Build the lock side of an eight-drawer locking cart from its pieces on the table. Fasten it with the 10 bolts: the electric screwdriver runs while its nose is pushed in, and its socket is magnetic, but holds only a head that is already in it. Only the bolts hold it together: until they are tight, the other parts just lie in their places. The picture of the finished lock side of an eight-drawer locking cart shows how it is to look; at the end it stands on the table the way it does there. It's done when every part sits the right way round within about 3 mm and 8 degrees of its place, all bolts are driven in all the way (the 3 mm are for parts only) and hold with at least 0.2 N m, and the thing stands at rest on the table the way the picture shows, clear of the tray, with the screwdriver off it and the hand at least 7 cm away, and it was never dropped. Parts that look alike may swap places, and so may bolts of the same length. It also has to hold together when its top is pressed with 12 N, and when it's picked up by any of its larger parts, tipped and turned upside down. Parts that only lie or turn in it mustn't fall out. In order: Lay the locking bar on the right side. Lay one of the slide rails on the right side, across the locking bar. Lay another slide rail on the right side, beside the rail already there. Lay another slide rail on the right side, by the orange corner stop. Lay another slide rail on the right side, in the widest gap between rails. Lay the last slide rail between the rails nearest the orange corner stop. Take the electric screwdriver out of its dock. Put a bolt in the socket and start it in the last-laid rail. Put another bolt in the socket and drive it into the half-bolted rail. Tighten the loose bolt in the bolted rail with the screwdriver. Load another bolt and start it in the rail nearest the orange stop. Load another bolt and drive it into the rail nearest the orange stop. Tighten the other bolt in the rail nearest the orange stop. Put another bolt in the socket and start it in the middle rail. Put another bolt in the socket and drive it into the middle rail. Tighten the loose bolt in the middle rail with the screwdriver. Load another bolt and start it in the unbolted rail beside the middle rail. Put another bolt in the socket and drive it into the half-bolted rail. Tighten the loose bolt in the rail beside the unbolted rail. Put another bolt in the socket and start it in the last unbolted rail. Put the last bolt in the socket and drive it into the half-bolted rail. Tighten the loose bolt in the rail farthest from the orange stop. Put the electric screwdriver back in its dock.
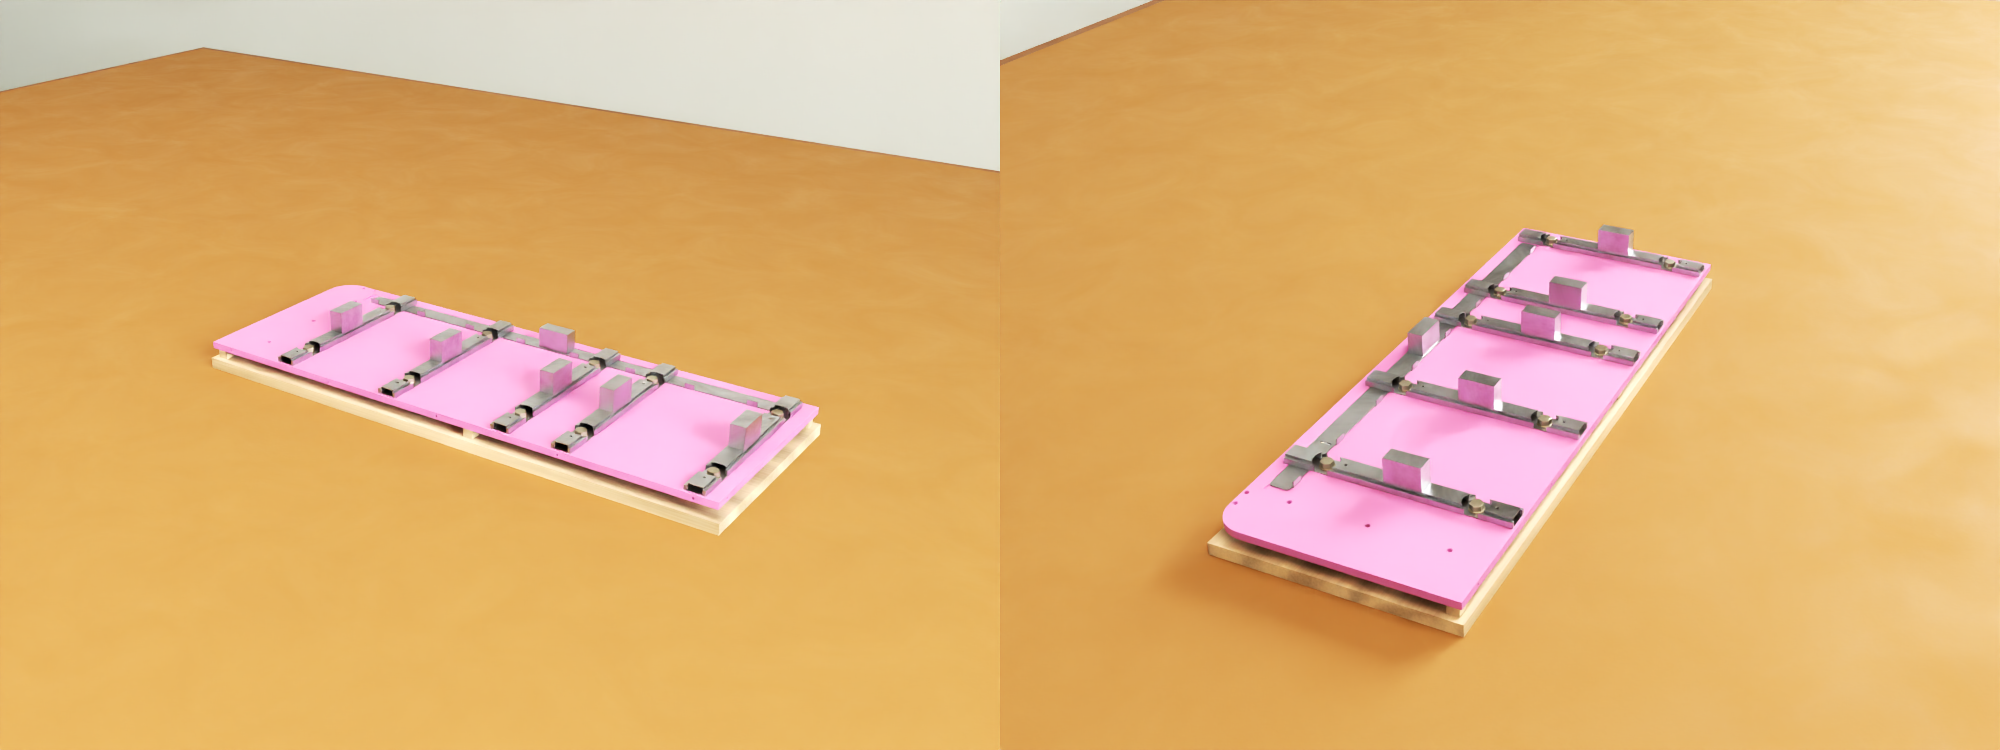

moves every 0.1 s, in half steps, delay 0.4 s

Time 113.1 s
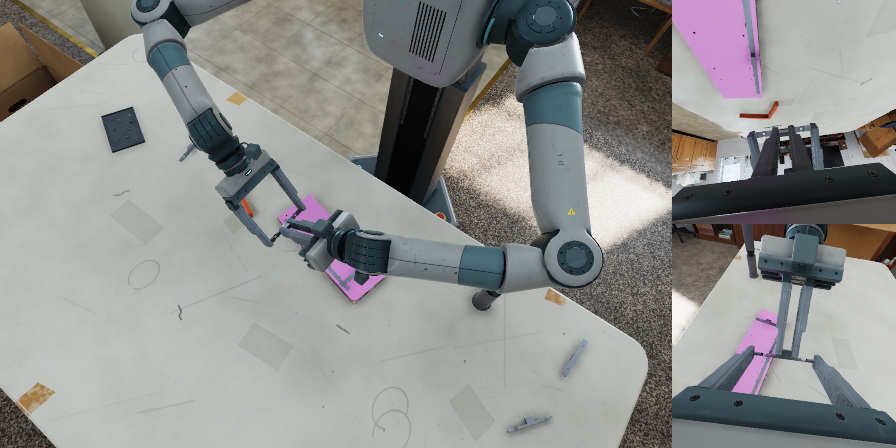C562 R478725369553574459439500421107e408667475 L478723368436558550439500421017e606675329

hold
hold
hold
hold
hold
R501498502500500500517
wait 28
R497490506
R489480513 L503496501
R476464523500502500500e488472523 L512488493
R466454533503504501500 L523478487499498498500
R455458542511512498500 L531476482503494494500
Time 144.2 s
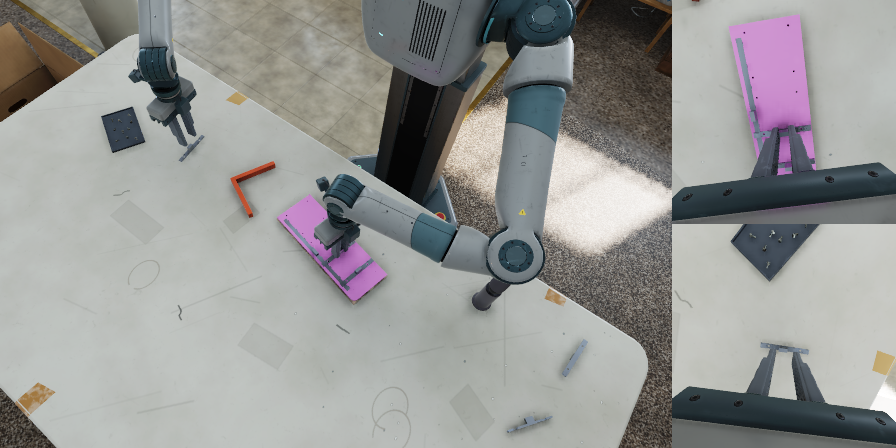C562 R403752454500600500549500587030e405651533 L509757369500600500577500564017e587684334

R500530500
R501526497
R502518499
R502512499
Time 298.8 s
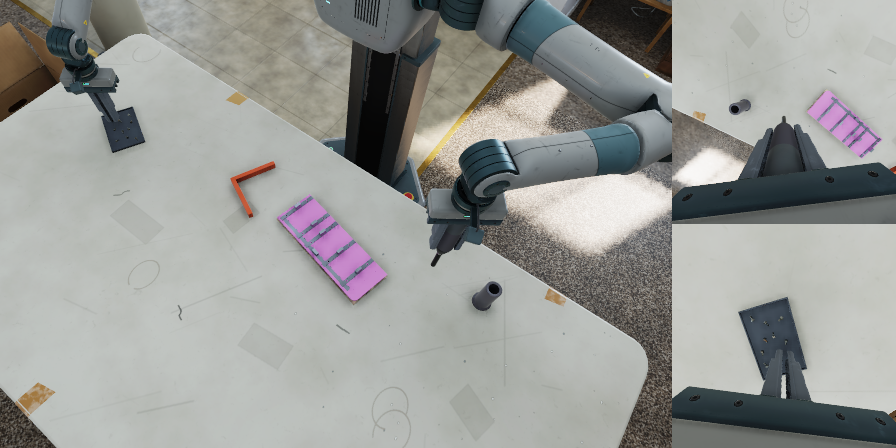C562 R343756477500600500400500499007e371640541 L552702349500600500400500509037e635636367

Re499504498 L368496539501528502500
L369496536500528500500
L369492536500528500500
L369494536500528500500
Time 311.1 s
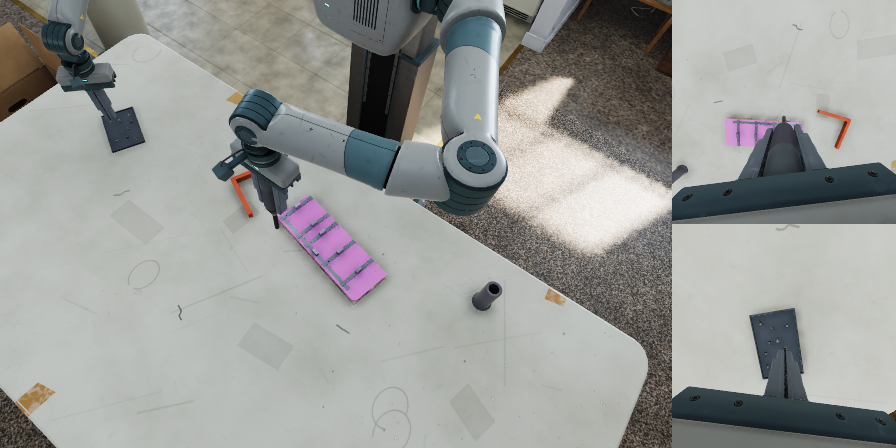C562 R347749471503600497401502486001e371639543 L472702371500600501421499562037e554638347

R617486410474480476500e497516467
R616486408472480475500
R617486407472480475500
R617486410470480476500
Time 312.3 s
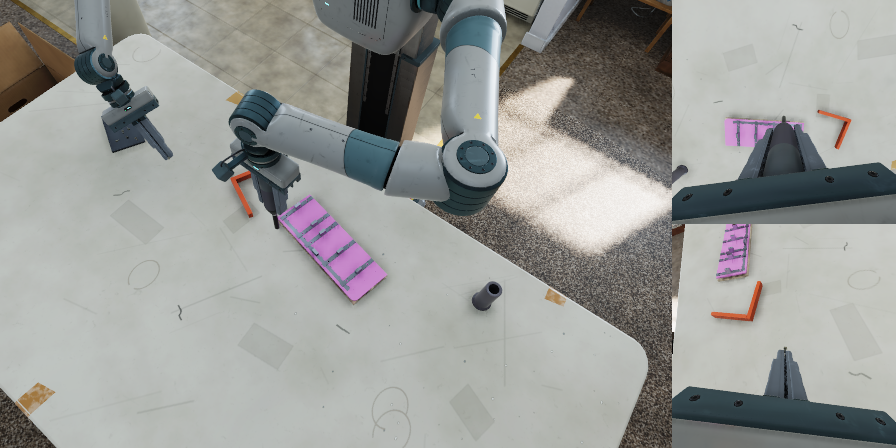C562 R400743429544583466417523449001e370648529 L472702371500600501421499562037e554637347

R614478414466486481500
R611478413464486482500e522574446
R610480411464488482500
R611480408462490483500
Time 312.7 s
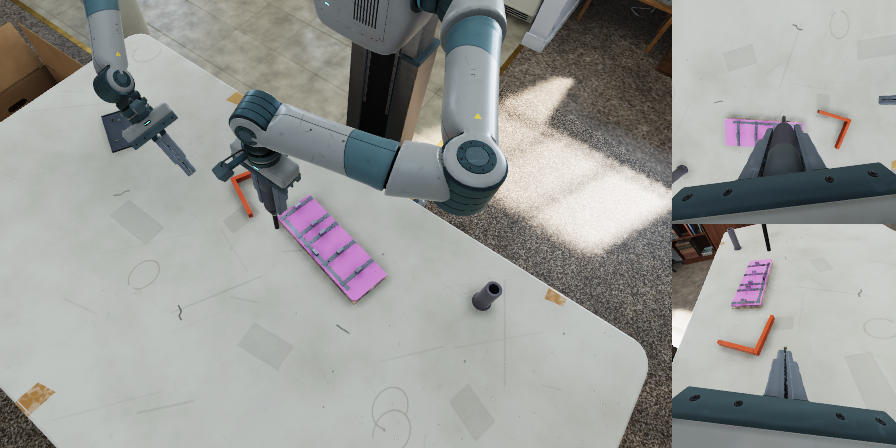C562 R418740414556570457425521437001e372657521 L472702371500600501421499562037e554637347

R615478411462490483500
R614478414463492484500
R613478416463492484500
R608480419463494484500
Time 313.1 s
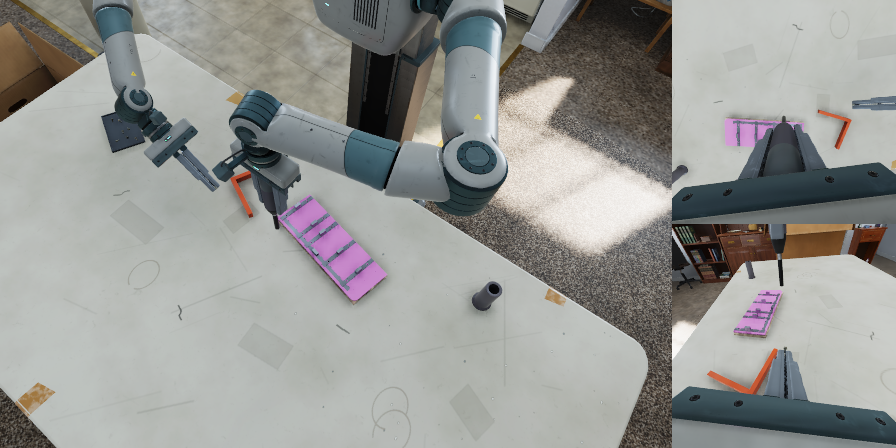C562 R438737398567553448433515427001e375669512 L472702371500600501421499562037e554638347

R599484427467494487500e562590443
R589488435472496488500
R577496442482498492500
R570506448488500495500
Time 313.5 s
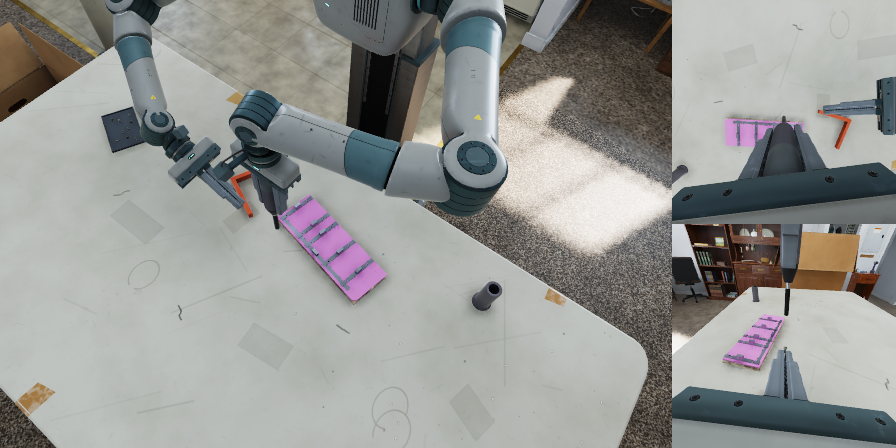C562 R453734386573538444437506422001e383684503 L472702371500600501421499562037e554638347

R557510458
R543510471
R528506481
R517502490
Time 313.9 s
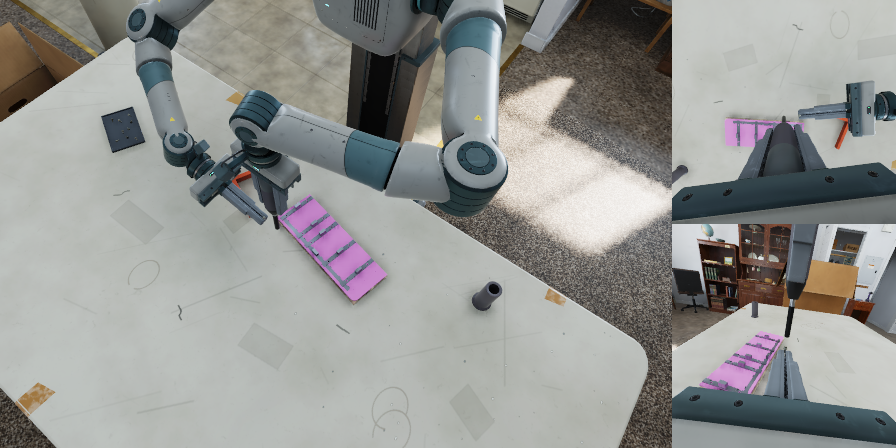C562 R466733376576526441439500421001e392695495 L472702371500600501421499562037e554638347

hold
hold
R504496502
R504496502
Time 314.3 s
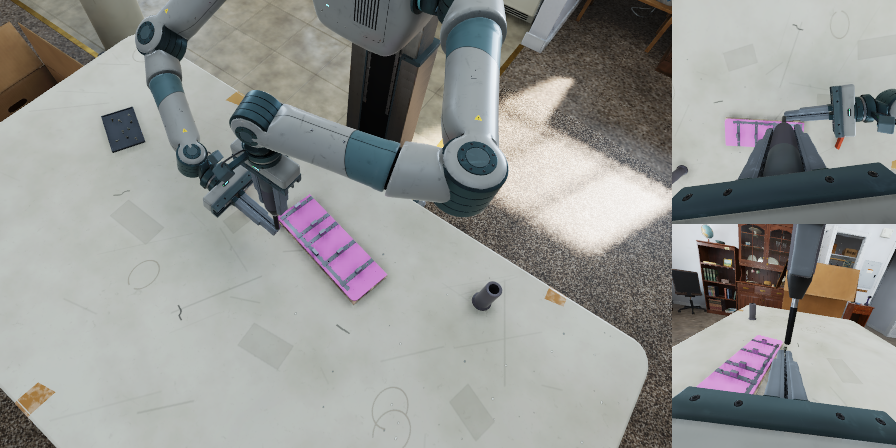C562 R472735371576526441439499421001e396697490 L472702371500600501421499562037e554638347

hold
hold
R501498502
hold
hold
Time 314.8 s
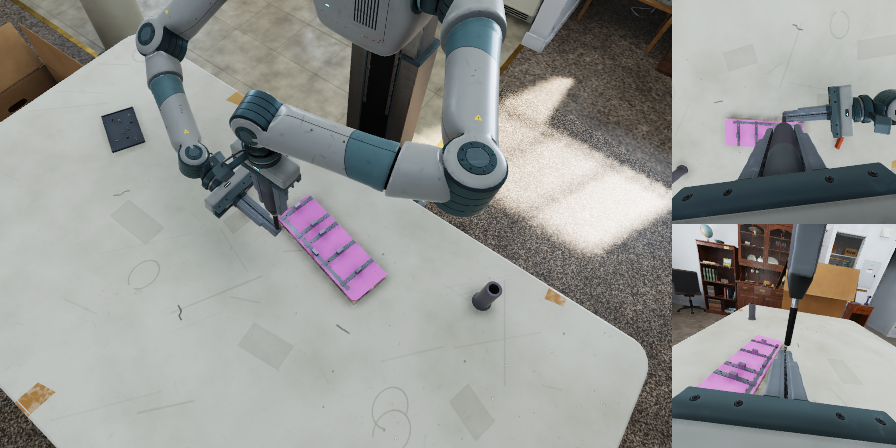C562 R472735371576526441439499421001e396697490 L472702371500600501421499562037e554638347

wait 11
L503494501
hold
L505494501
L505494501499500498500
hold
L504494502
hold
hold
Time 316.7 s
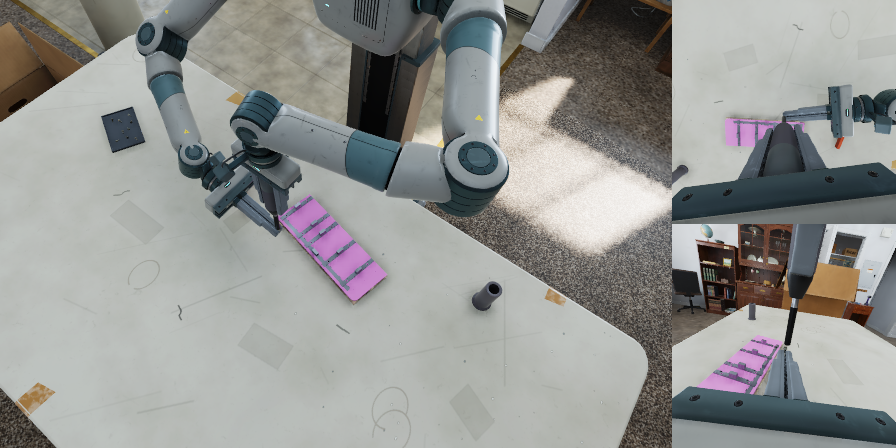C562 R472735371576526441439499421001e396697490 L473702371500600501421499562037e555638347

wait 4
L501496502
L501500502
L501502502
L500504504
L500504504
L500504504
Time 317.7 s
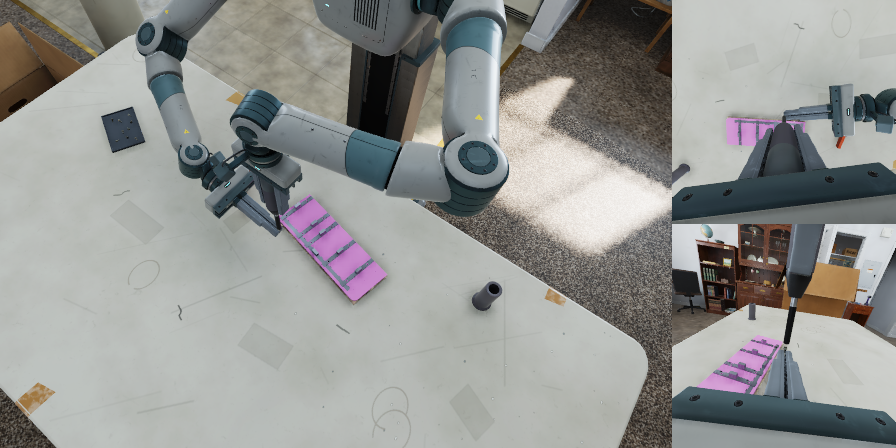C562 R472735371576526441439499421001e396697490 L473702371500600500421500562037e554637347

L500504504
L499504503
L499504503
L499504503
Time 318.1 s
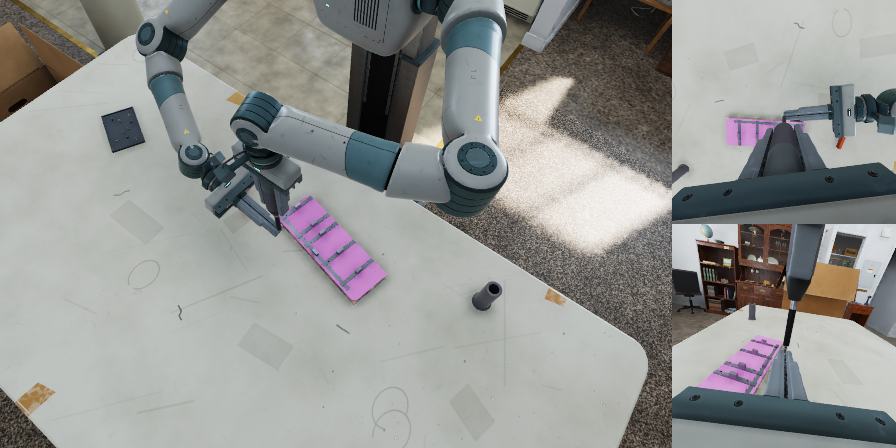C562 R472735371576526441439499421001e396697490 L473703371501600500421500562037e554638347

hold
L502502503
hold
hold
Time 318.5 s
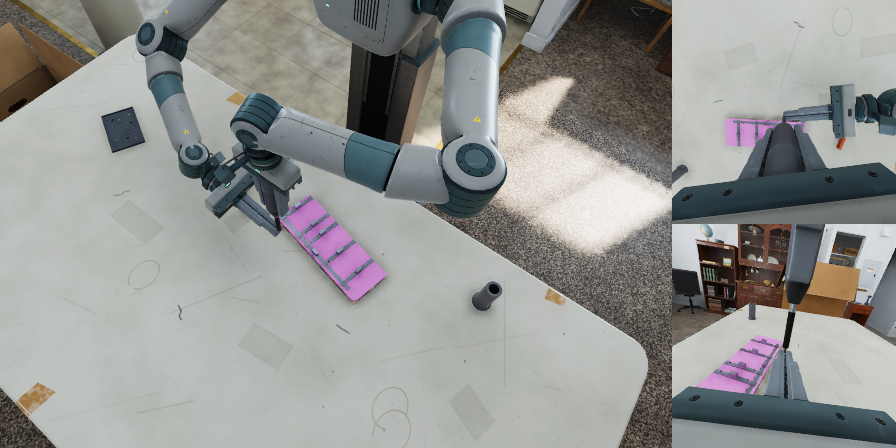C562 R472735371576526441439499421001e396697490 L473704371501600500421500562037e554639347

hold
hold
hold
Le497532502
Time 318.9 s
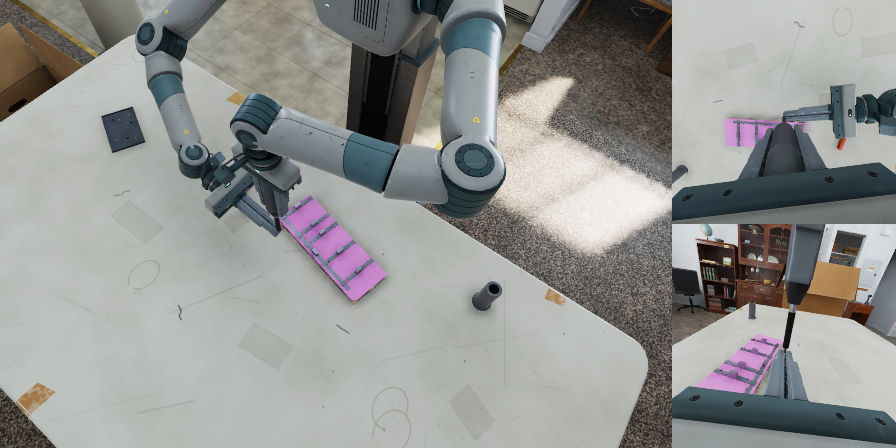C562 R472735371576526441439499421001e396697490 L473705371501600500421500562037e554639347

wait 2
R503494501497500495500 L501504502
R503494501492500491500 L501506502
R504494500489500485500 L501508502
R504494500484500479500 L503508501
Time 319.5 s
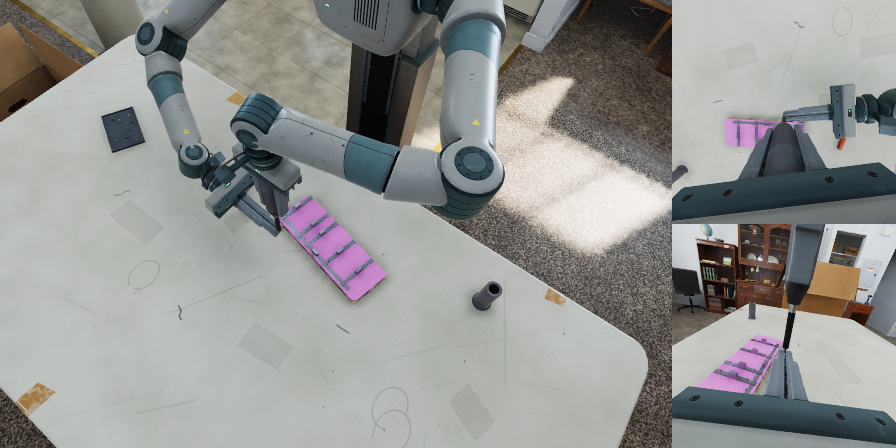C562 R472735371576526441439499421001e396697490 L473705371500600500421500562037e554642347

R506494499480500477500 L503510501
R504494500480500477500
R503494501484500479500 L502508503
R503492501487500485500
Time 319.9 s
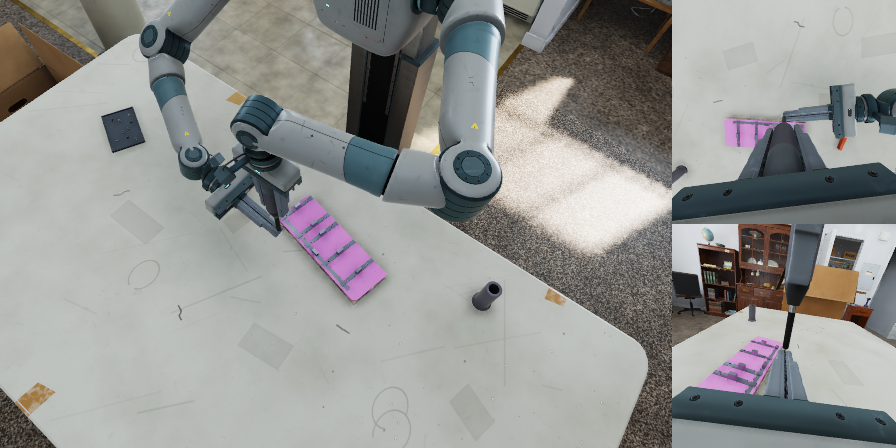C562 R473735371578520440439500421001e400702491 L473705371501600500421500562037e554643347

R503492501491500489500
hold
L501500502
R502494503 L502496503
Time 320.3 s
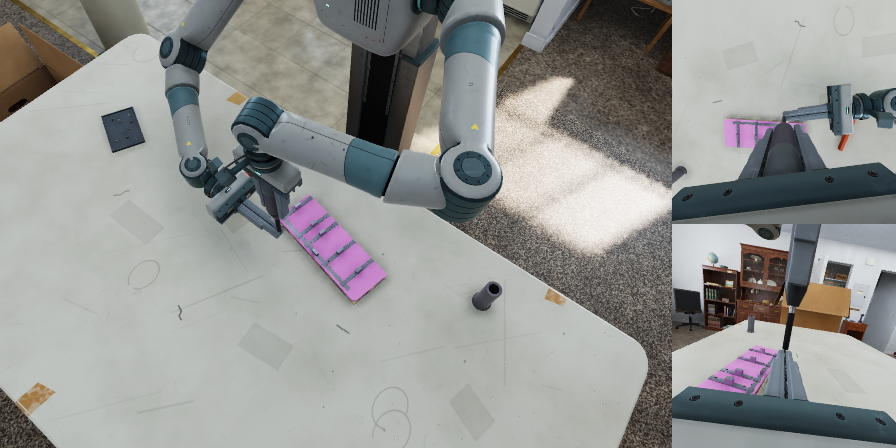C562 R473735370579506439439499421001e408712494 L473706371500600500421500562037e554643347

L502492503
hold
L501496502
hold
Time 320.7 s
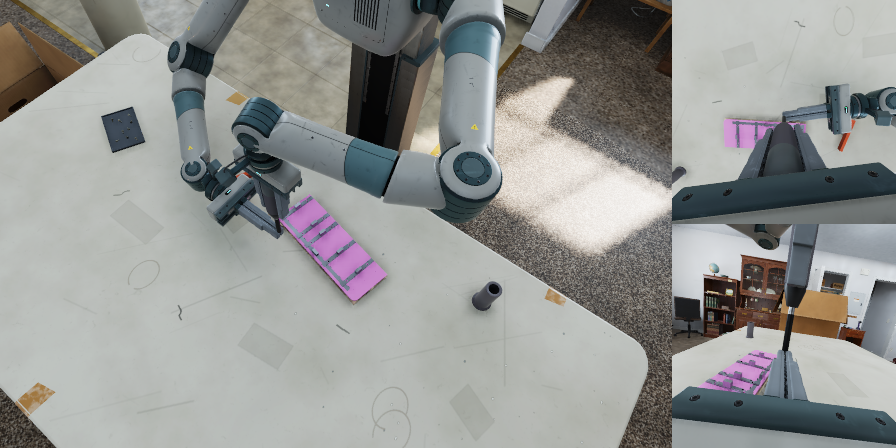C562 R473735370579503439439499421001e409714494 L473706371500600500421500562037e554643347

hold
hold
hold
hold
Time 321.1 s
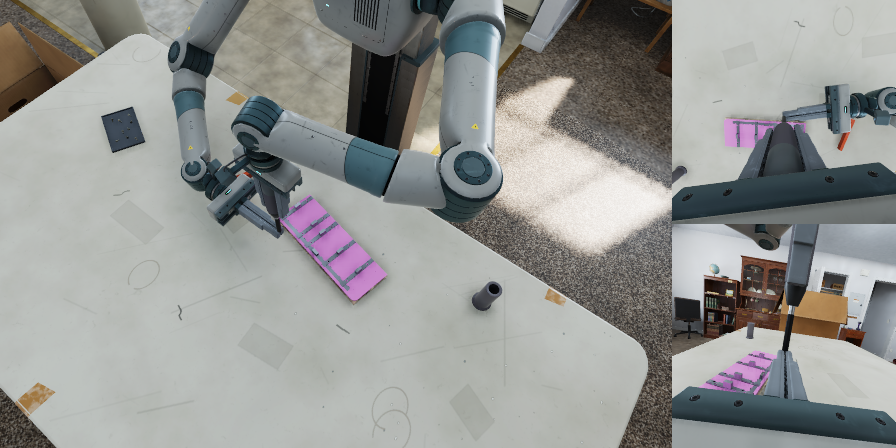C562 R473735370579502439439499421001e409714494 L473706371500600500421500562037e554643347

hold
hold
R501498502498500501514
hold
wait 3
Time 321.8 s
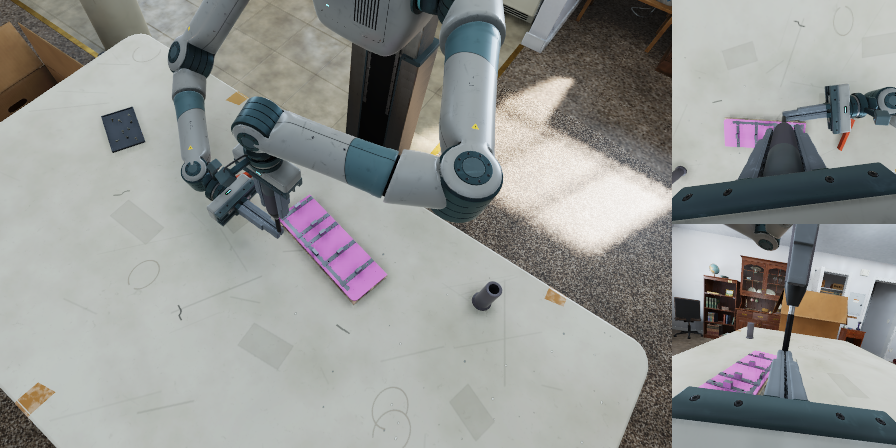C562 R473735370579502439439499421003e410714494 L473706371500600501421500562037e554643347

hold
hold
hold
hold
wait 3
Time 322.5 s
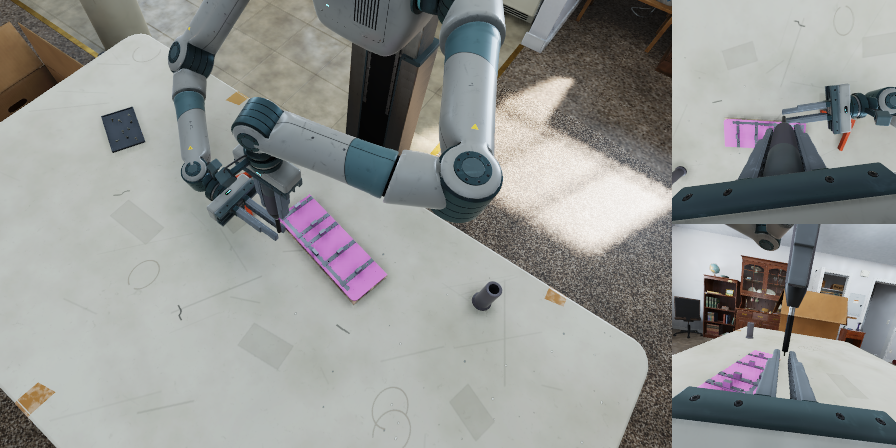C562 R473735370579502439439499421015e410714494 L473706371500600500421500562037e554643347

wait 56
R498496504
R492498509
R483500514 L502494503
R475502524 L502486503
R468502528 L502478503
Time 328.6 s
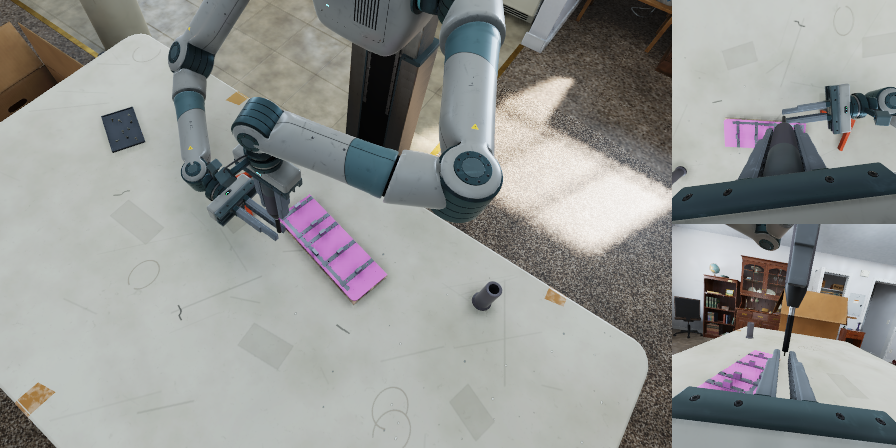C562 R473735370579502439439499421015e410714494 L473706371500600500421500562037e554643347

R473502525 L502476503
R482500517 L507482508
L520498519
R500500504 L535514533
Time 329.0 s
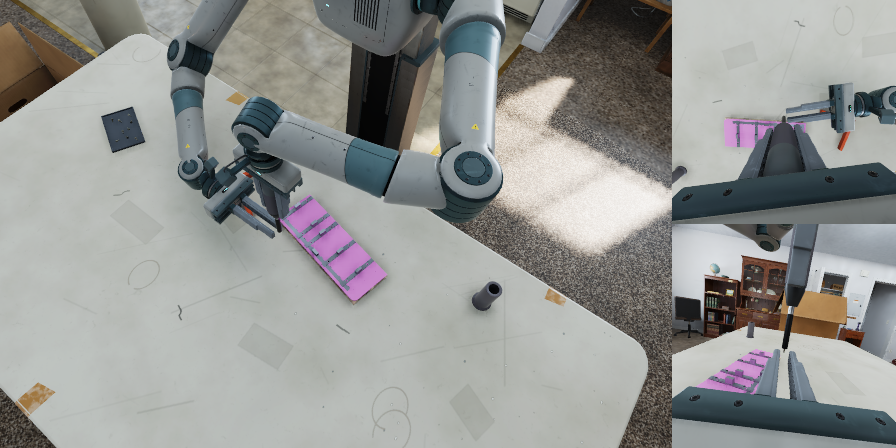C562 R469735373579503439439499421015e408714497 L473705371500600500421500562037e554643347

R513502506503498505500 L557530550
R529504514506494510484 L571542563
R553510525513486523500 L584550574
R577518537520480535500e443424461 L589554578
